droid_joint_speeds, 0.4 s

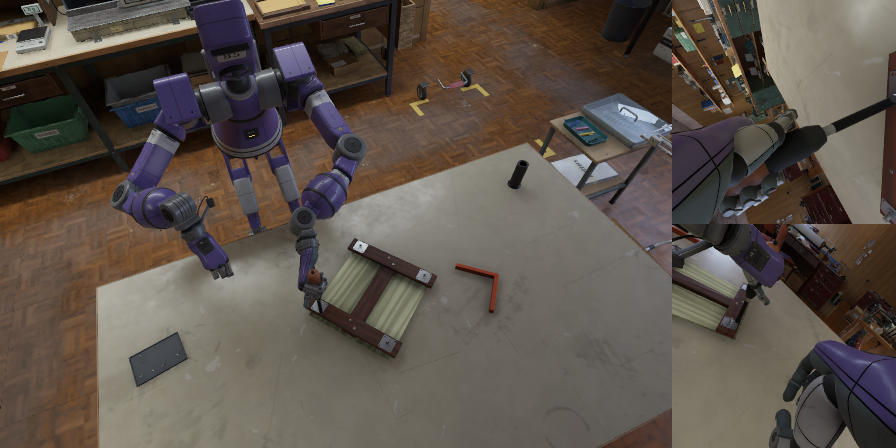R joints 75 48 -34 110 54 -82 20, 556 -208 172, 0 -1 -100, 94 34 0, 4, tips 17 33 106, 18 61 108, 7 43 74, -10 40 66. L joints 100 17 -79 73 4 -49 -8, 759 43 185, 80 50 -33, -50 86 9, 0, tips 66 -96 79, 21 -30 73, 6 -26 65, -11 -25 60. Torso joints 385. Base. Camera 1226 -67 1119, -59 18 -79, 35 93 -5

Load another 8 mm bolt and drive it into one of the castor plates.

[0.00, 0.00, 0.00, -0.01, 0.00, 0.00, 0.00, 0.96, 0.000, 0.000, 0.000, 0.000, 0.000, 0.000, 0.000, 0.000, 0.000, 0.000, 0.000, 0.000, -0.01, -0.01, 0.00, -0.02, -0.01, 0.01, 0.00, 1.00, 0.000, 0.000, 0.000, 0.000, 0.000, 0.000, 0.000, 0.000, 0.000, 0.000, 0.000, 0.000, 0.000, 0.000, 0.000, 0.000]
